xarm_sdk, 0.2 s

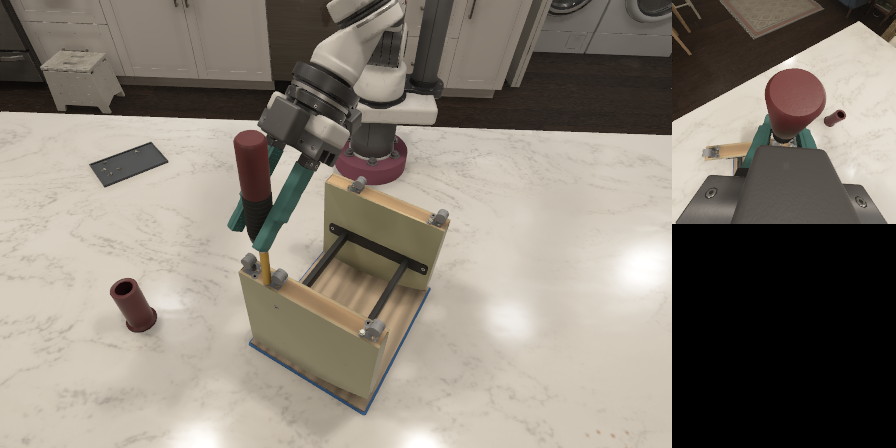R 502 -177 292, 50 -45 -74, -66 -75 1, 30. Camera 796 -96 610, -69 2 -72, -1 100 4
arm.set_servo_cartesian([502.0, -176.5, 291.7, 179.2, -42.2, -40.7])
arm.set_gripper_position(317)

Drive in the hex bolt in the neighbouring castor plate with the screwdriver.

arm.set_servo_cartesian([502.0, -175.6, 287.7, 179.9, -42.1, -41.2])
arm.set_gripper_position(2)
